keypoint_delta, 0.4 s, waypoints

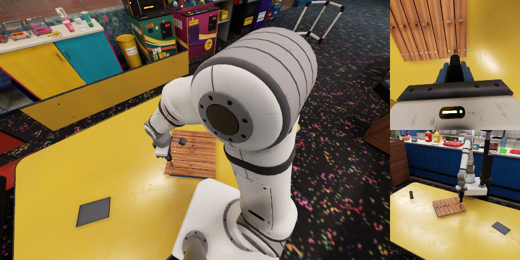R -134 592 273, 0 100 0, -8 0 -100, 29. Base. Head 22 55. Camera 785, 0 82 57, 100 0 0

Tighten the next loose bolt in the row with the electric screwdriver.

R500490499498500471502500529 B500500500 E500500
